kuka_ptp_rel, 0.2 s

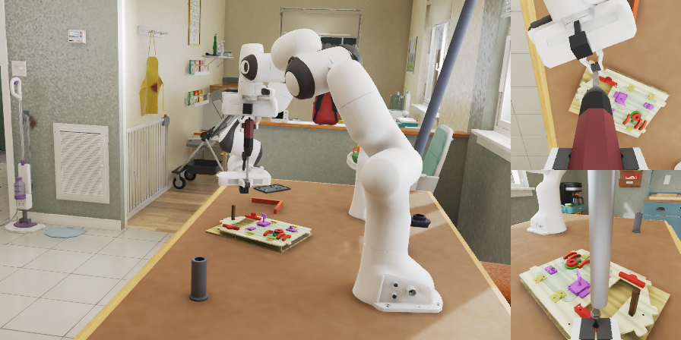R joints -13 37 11 118 63 90 25, 519 -185 128, -34 94 -9, 94 34 0, 2. L joints 22 33 39 76 -20 78 -30, 517 -171 354, 0 0 -100, -100 0 0, 34. Camera 208 1623 590, 15 -96 -22, -99 -16 4

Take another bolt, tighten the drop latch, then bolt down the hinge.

R: PTP_REL {A1 -0.01, A2 -0.06, A3 0.00, A4 0.03, A5 0.01, A6 0.02, A7 0.03}
R: GRIP(0.0)
L: PTP_REL {A1 -0.16, A2 -0.13, A3 -0.01, A4 0.89, A5 0.02, A6 -0.74, A7 0.13}
L: GRIP(0.0)
